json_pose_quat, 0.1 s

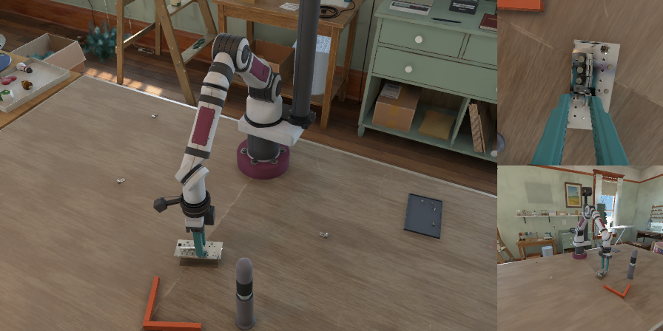R 431 33 833, 1 0 -100, -92 -38 -1, 23. Camera 989 458 1718, -66 -34 -67, -45 89 -1
{"arm": {"position": [0.431, 0.033, 0.833], "rotation": [0.003, -0.832, 0.555, -0.003], "gripper": 0.023}}

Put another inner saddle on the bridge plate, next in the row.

{"arm": {"position": [0.432, 0.032, 0.832], "rotation": [0.003, -0.832, 0.555, -0.005], "gripper": 0.015}}
